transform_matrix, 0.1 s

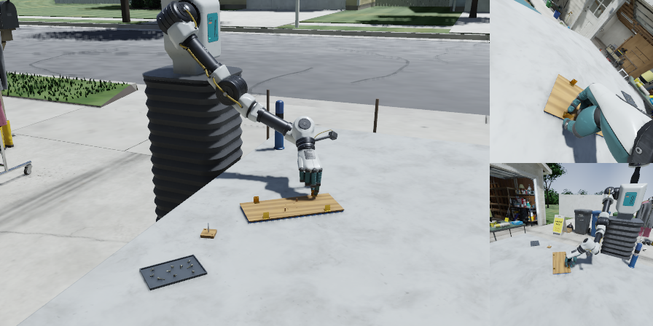R 597 -297 27, 7 -11 -99, 50 -85 13, 5, tips 15 32 124, 16 62 125, 6 43 74, -10 41 66, -21 39 59. Base. Camera 1016 -1742 692, -40 85 -35, 91 42 -1
matrix: 0.861 0.504 0.069 0.597 0.509 -0.853 -0.112 -0.297 0.003 0.132 -0.991 0.027; gripper: 0.005; thumb: 0.015 0.032 0.124; index: 0.016 0.062 0.125; middle: 0.006 0.043 0.074; ring: -0.010 0.041 0.066; little: -0.021 0.039 0.059
base: 0.000 0.000 0.000

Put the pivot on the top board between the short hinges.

matrix: 0.861 0.504 0.069 0.597 0.509 -0.853 -0.112 -0.297 0.003 0.132 -0.991 0.032; gripper: 0.006; ring: -0.010 0.040 0.066; little: -0.021 0.040 0.059
